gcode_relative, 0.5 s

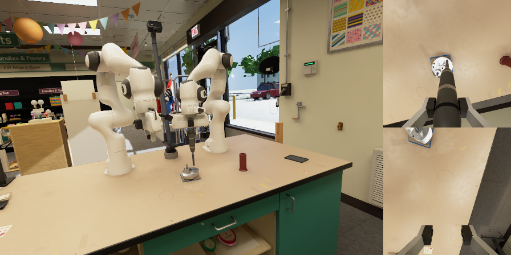R 521 -229 1050, 0 4 -100, 99 12 0, 42. L 351 26 998, 0 1 -100, 34 94 1, 32. Camera 1318 -375 1227, -91 38 -18, 40 91 -7

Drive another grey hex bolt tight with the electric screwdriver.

T2 G91 G1 X0.1 Y-0.6 Z4.9 A0.0 B0.0 C0.0 S21.4
